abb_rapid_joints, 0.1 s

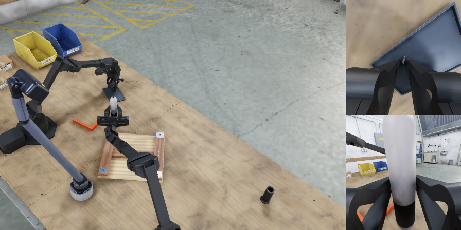R joints 74 37 78 -131 37 -44, 337 160 210, 68 73 2, 73 -68 1, 32. L joints 3 40 70 0 70 125, 580 440 15, 0 0 -100, -85 -53 0, 13. Camera -453 -778 1339, 59 43 -69, 66 -74 10
T_ROB_R: MoveAbsJ [74.0,37.1,77.7,-131.0,37.1,-43.6], vmax, fine, tool0;
T_ROB_R: g_MoveTo 31.8;
T_ROB_L: MoveAbsJ [3.3,39.9,69.8,0.0,70.2,125.3], vmax, fine, tool0;
T_ROB_L: g_MoveTo 13.0;

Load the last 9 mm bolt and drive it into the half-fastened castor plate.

T_ROB_R: MoveAbsJ [74.1,37.5,77.8,-131.4,37.5,-43.1], vmax, fine, tool0;
T_ROB_R: g_MoveTo 21.1;
T_ROB_L: MoveAbsJ [3.3,39.7,69.8,0.0,70.8,125.3], vmax, fine, tool0;
T_ROB_L: g_MoveTo 12.9;
